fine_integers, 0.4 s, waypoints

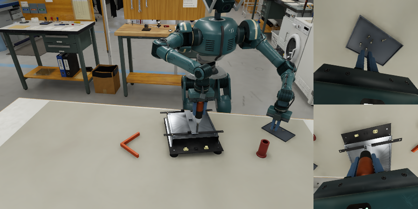R 570 -237 215, -1 0 -100, 0 -100 0, 34. L 518 224 33, 0 0 -100, 71 70 0, 10. Base. Camera 1438 -528 822, -84 9 -53, 11 99 -2
56953,-23711,21505,31406,18,-139,3427,51773,22379,3276,-12062,-28986,12,957,0,0,0

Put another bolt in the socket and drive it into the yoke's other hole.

56941,-23811,20912,31412,12,-117,0,51821,22385,3255,-12058,-28980,16,920,-1,1,4
